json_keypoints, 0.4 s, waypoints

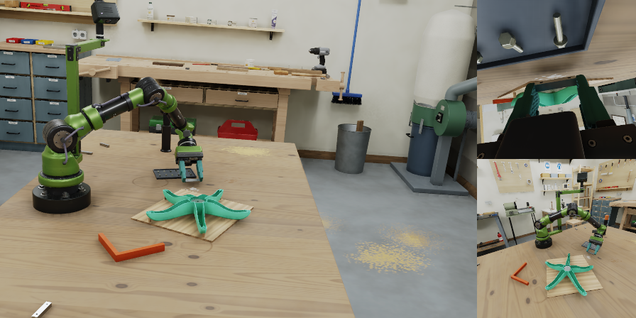R 378 238 29, 24 -76 -61, 95 31 0, 51. Camera 527 -1404 626, 1 95 -30, 100 2 7
{"arm": {"points": [349.0, 329.0, 101.8, 344.3, 227.3, 29.2, 411.8, 248.9, 29.1]}}

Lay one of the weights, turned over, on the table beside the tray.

{"arm": {"points": [345.9, 337.0, 85.3, 348.6, 230.7, 21.8, 406.5, 249.6, 21.8]}}
